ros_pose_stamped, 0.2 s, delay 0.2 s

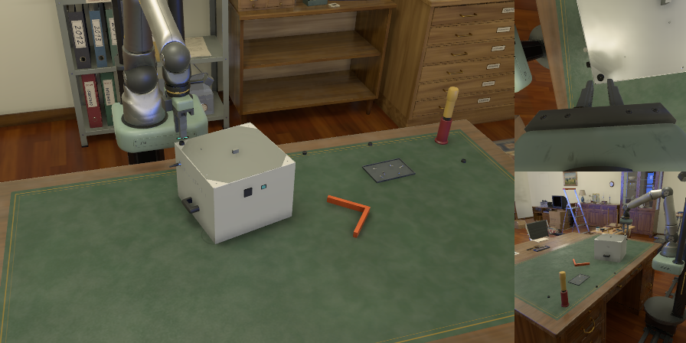R 463 65 237, 0 0 -100, 98 17 0, 25. Base. Camera 1854 -133 1065, -78 24 -57, 28 96 2
pose: {position: {x: 0.4631, y: 0.0649, z: 0.2373}, orientation: {x: -0.643, y: -0.766, z: -0.002, w: 0.001}}
gripper: {position: 0.0255}
base: {forward: 0.0000, left: 0.0000, turn_left: 0.000}

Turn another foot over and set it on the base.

pose: {position: {x: 0.4639, y: 0.0640, z: 0.2496}, orientation: {x: -0.643, y: -0.766, z: -0.002, w: 0.001}}
